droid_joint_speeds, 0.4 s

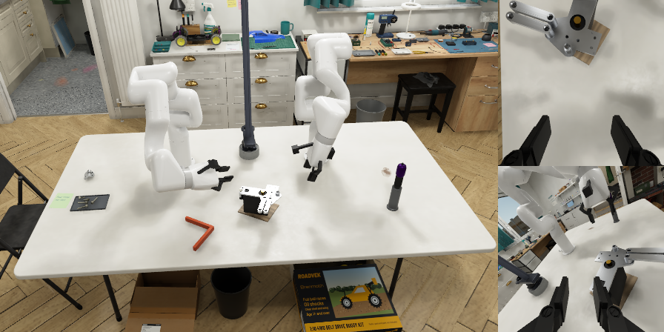R joints -13 21 12 118 59 94 -112, 444 -118 970, -41 89 -22, 84 27 -48, 34. L joints -1 -16 9 140 24 55 84, 431 217 955, 0 -29 -96, -100 0 0, 80. Camera 1769 -91 1938, -82 4 -58, 6 100 -2

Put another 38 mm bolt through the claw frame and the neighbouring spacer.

[-0.10, 0.08, -0.05, -0.14, -0.27, 0.05, 0.92, 0.62, 0.00, 0.00, 0.00, 0.00, 0.00, 0.00, 0.00, 0.11]
